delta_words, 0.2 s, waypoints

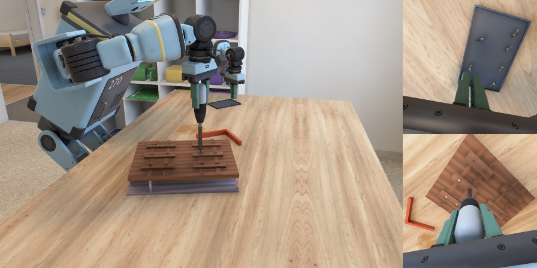R -6 295 968, 0 100 0, -57 0 -82, 36. L 159 481 1679, 0 100 0, -52 0 86, 5. Base. Camera 1286, 0 38 93, 100 1 0

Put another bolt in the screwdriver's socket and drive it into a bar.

R down 12 cw 1 close 35 L right 0 tipaway 0 open 3 B500499500
